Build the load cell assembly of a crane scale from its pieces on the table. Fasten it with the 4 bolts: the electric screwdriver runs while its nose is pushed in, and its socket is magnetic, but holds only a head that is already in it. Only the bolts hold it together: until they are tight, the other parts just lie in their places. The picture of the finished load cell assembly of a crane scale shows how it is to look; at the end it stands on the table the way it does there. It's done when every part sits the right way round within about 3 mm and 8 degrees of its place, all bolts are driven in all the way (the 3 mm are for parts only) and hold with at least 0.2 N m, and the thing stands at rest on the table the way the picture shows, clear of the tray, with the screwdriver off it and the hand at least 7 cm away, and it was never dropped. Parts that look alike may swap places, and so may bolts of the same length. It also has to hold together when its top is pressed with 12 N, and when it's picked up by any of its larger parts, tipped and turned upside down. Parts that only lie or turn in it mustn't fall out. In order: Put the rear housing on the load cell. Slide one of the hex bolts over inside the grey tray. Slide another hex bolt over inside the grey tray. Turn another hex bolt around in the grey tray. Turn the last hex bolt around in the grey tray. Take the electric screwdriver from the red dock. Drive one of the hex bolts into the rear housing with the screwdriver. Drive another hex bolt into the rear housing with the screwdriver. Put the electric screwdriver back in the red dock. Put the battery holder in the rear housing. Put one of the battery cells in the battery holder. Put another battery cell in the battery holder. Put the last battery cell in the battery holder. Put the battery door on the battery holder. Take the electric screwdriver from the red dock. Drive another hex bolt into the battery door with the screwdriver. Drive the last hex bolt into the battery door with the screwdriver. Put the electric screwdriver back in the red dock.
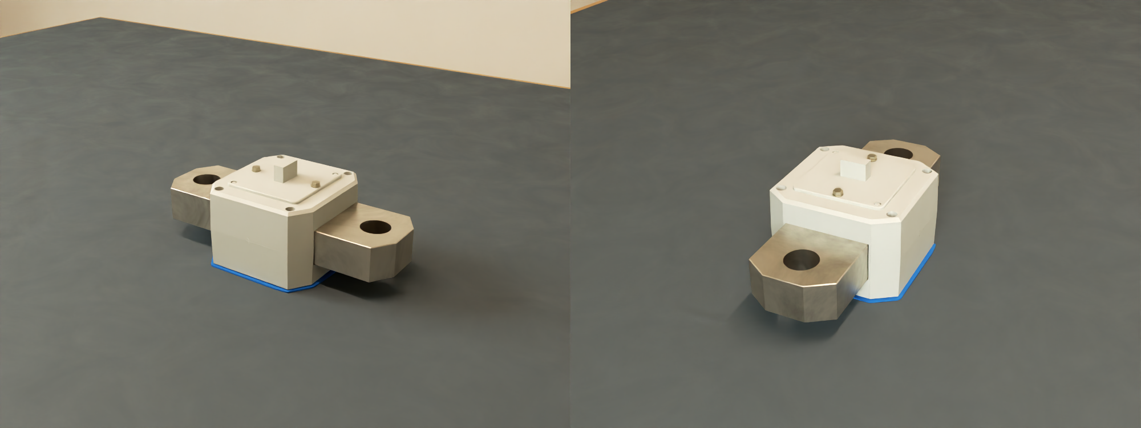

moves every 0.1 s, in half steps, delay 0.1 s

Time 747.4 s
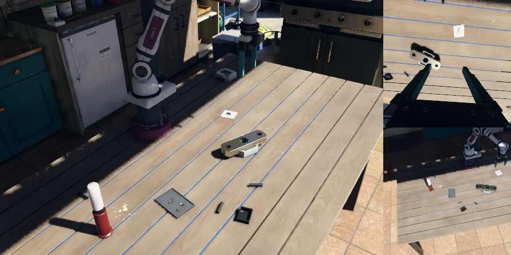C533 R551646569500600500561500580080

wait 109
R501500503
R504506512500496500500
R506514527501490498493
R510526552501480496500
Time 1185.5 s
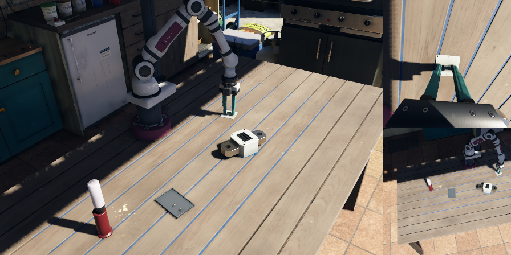C533 R537712598499600500591501458027

hold
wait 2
R500500500500500500472
hold
hold
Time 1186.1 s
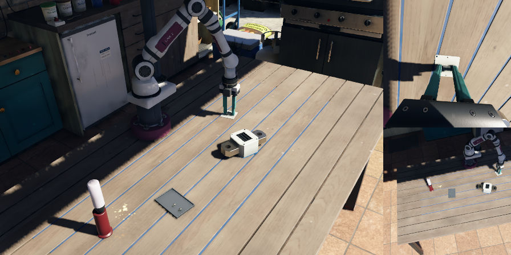C533 R537712598500600500591500458017

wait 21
R500498500
R501488498
R501474490500504500500
R504462463500510500500
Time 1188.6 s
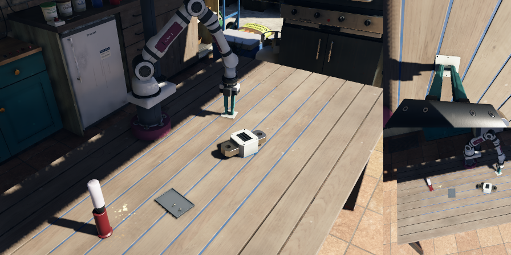C533 R537710597500600500590500457017

R506454437500516500500
R507454422499522502500
R507458414497524501500
R509464410496524501500
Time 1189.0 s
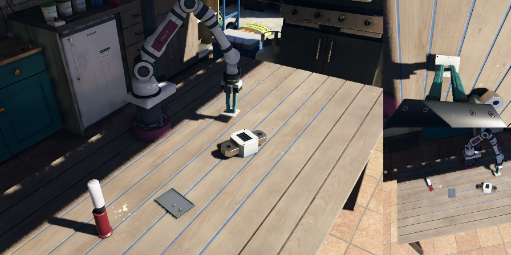C533 R539700583500600502584501445017

R509470408496524501500
R510474406497524501500
R512478407497526501500
R512482407496526501500
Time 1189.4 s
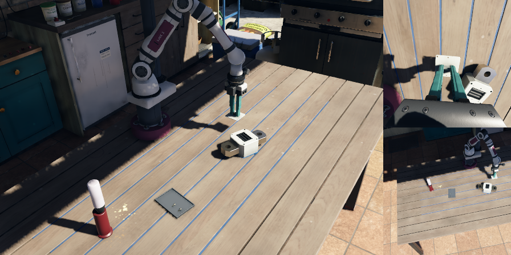C533 R541694564500600501572501431017

R512486405496526501500
R513490403498526499500
R512498407498524499500
R509506423496520501500
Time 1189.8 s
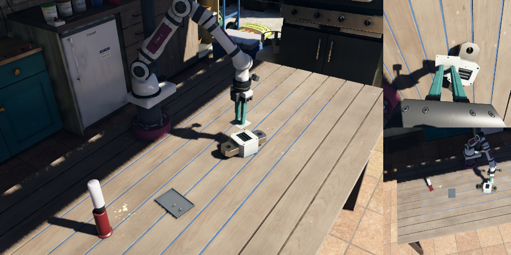C533 R543691543500600501558501418017

R506514445496514501500
R502518469498508499500
R500516487
R499510497
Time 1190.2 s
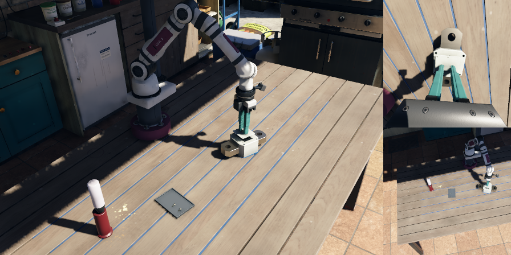C533 R544694533499600500550501413017

hold
hold
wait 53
R503502499
R505502497
